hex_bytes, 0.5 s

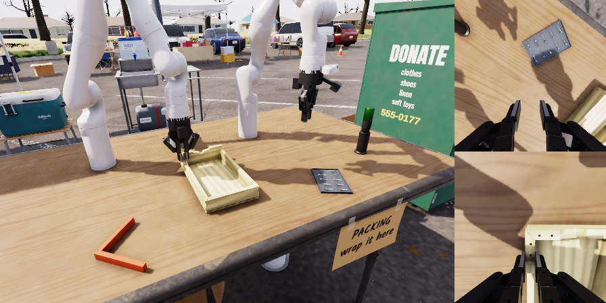R -174 386 798, -1 100 1, 92 0 39, 13. L 264 258 825, -1 100 0, -56 0 -83, 31. Camera 460, -2 43 90, 100 4 0

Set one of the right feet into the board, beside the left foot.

8107F482B7F77FD802A88800800800800800800A1A
